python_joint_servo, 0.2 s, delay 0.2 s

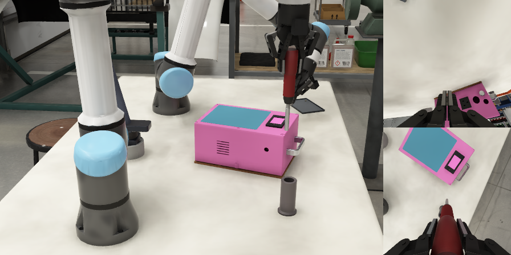R joints 15 -2 91 89 90 86, 484 -172 353, 0 0 -100, 95 32 0, 37. L joints -18 18 110 93 64 17, 518 319 96, -33 -58 -75, 72 -67 19, 2. Camera 427 -1422 690, -14 91 -38, 99 15 -2
right.servo_j([0.255, -0.041, 1.596, 1.547, 1.574, 1.497])
right.gripper.move(0.037)
left.servo_j([-0.319, 0.308, 1.912, 1.626, 1.114, 0.295])
left.gripper.move(0.002)

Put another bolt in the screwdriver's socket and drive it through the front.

right.servo_j([0.437, 0.073, 1.471, 1.543, 1.563, 1.729])
right.gripper.move(0.027)
left.servo_j([-0.319, 0.301, 1.976, 1.475, 0.935, 0.331])
left.gripper.move(0.000)
